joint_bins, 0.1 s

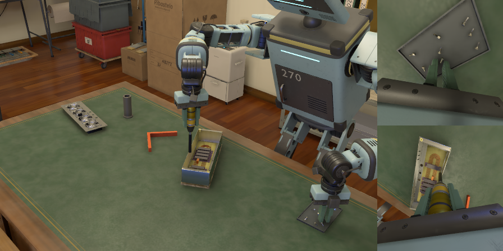R joints 124 18 -102 64 -78 85 -18, 619 -134 215, 0 0 -100, 89 -46 0, 33. L joints 73 55 -62 93 67 -84 82, 496 367 15, 0 0 -100, -75 66 0, 11. Torso joints 424. Base. Camera 1550 775 918, -62 -62 -48, -71 70 2

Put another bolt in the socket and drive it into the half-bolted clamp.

128 128 128 128 128 128 128 1 128 128 128 128 128 128 128 17 128 128 128 128
